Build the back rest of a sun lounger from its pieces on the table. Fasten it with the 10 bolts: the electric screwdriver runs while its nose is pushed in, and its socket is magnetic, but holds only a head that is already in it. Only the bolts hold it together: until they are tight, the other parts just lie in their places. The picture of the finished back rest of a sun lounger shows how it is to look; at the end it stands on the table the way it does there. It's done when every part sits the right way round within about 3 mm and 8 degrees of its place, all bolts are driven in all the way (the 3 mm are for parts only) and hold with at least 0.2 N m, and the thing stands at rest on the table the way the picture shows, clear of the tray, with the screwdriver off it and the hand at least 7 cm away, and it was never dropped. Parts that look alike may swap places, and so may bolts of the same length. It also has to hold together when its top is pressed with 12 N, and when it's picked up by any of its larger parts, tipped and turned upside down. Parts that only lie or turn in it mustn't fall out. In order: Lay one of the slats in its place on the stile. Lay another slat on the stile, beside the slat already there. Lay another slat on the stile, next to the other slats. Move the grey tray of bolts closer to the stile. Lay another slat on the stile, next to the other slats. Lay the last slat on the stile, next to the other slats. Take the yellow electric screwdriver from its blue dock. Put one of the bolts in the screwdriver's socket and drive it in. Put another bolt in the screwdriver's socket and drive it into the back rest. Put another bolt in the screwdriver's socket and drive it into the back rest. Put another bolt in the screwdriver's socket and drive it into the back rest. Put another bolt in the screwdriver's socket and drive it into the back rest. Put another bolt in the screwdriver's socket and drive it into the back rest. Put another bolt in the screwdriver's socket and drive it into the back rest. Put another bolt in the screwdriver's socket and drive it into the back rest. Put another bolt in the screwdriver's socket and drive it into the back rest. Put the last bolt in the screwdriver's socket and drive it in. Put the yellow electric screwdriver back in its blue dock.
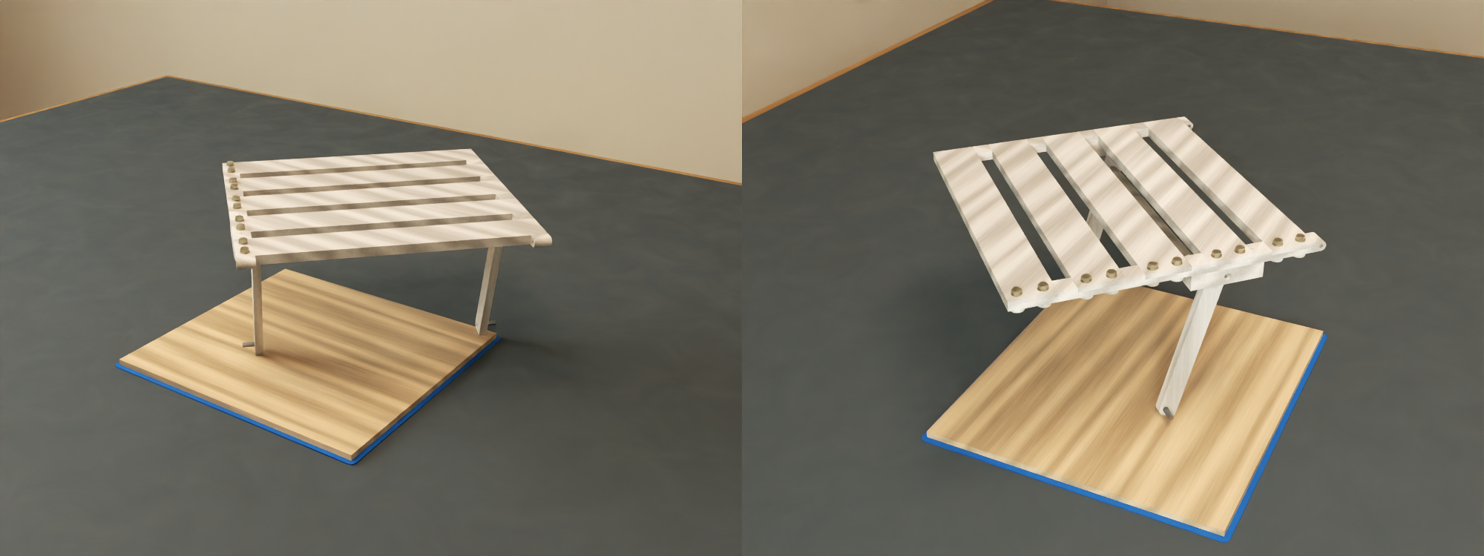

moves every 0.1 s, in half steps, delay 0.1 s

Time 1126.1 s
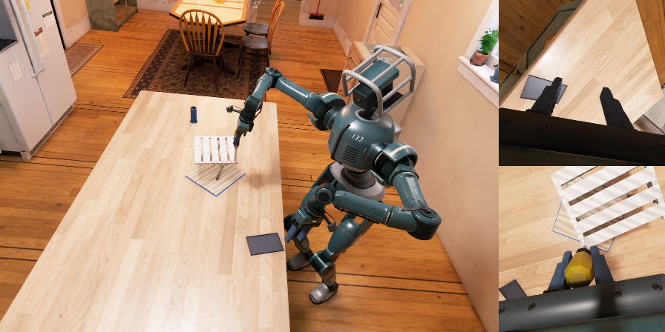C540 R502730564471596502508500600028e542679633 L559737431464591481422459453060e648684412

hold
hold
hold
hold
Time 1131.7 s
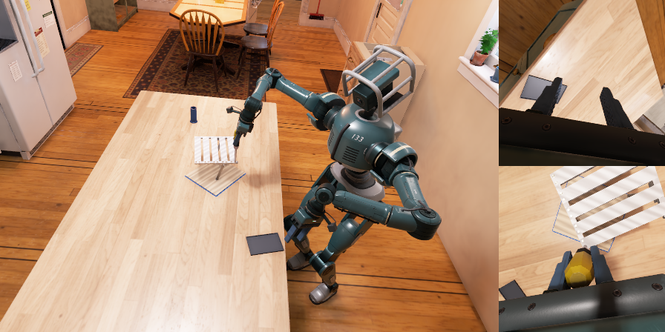C540 R502731564471596502508500600028e542679633 L559737431464591481422459453060e648684412

hold
hold
hold
hold
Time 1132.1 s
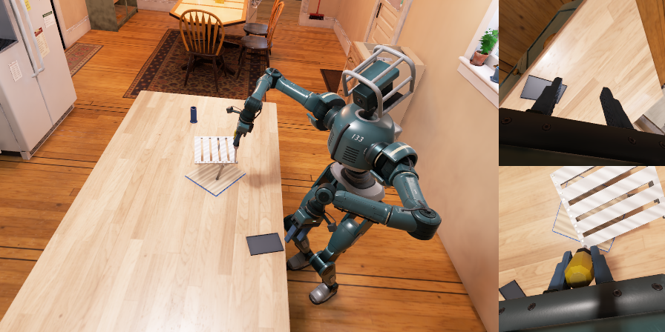C540 R502731564471596502508500600028e542679633 L559737431464591481422459453060e648684412

R495508502499500497500
R487506506496500488500
R478508509492500480500
R470510513489500473500
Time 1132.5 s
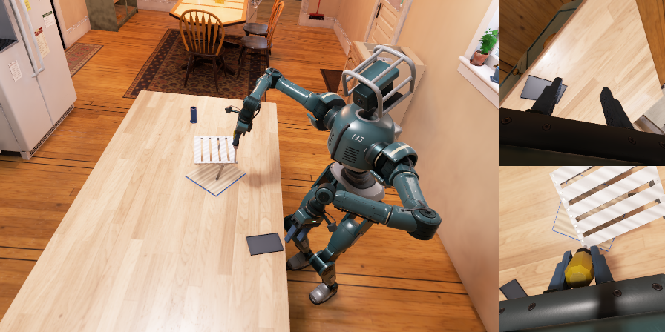C540 R500731565477597500508502600028e542679633 L559737431464591481422459453060e648684412

R467510514488500468500
R467512514486500467500
R467514514486500467500
R469514514487500470500
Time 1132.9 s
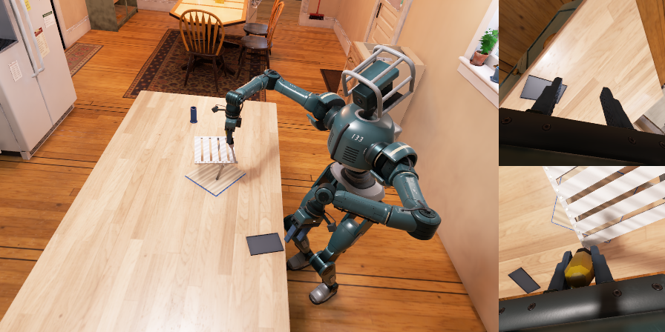C540 R494732567498600492509509599028e541680631 L559737431464591481422459453060e648684412

R474508512489500477500
R482494508496500488500
R488482504 L500500500
R490476503
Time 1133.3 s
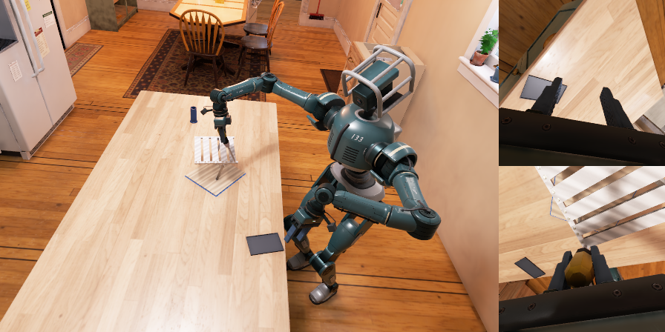C540 R488733570516597485512514598028e537682626 L559737431464591481422459453060e648684412

R490478503
hold
hold
R500500500498500499500
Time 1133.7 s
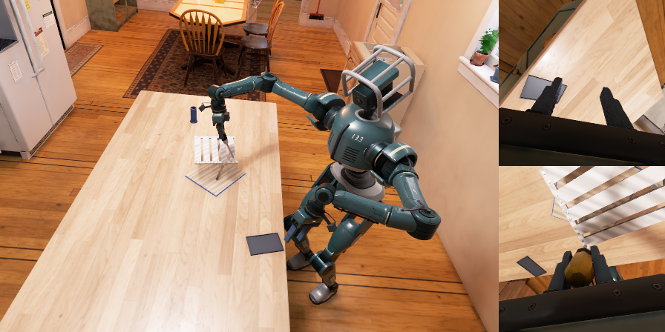C540 R487729570516598485512514598028e537681625 L559737431464591481422459453060e648684412

hold
hold
hold
hold
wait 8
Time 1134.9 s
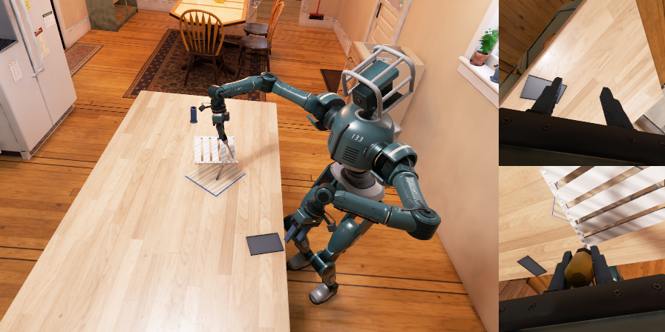C540 R487730570516597484512514598028e537681625 L559737431464591481422459453060e648684412

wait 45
R499490502502502501500
R496476505504504501500
R492454510506508502500e503476497
R491432520509516503500
